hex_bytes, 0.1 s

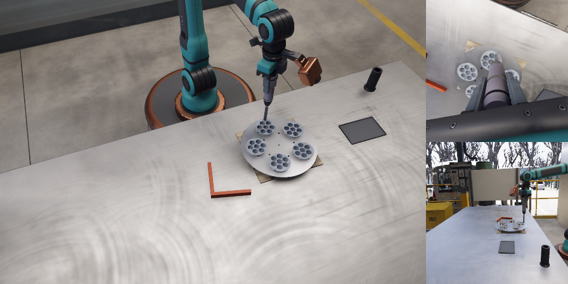R 190 836 911, 4 100 -4, 60 1 80, 32. Base. Camera 1046, 0 78 63, 100 0 0

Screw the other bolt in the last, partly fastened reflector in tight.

800800800800800800FE8800800800
